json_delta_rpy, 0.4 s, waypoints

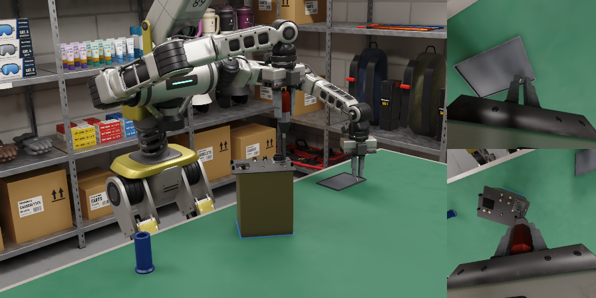R 456 75 1086, 0 0 -100, 9 100 0, 33. L 404 496 789, 1 0 -100, 61 79 0, 10. Base. Camera 1395 -954 1420, -72 62 -30, 66 75 -4

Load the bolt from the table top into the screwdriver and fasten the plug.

{"right": {"position": {"x": 2.6, "y": -1.2, "z": 0.0}, "rotation": {"roll": -0.2, "pitch": 0.3, "yaw": -0.1}, "grip": 0.21}, "left": {"position": {"x": 0.0, "y": 0.0, "z": 0.2}}}
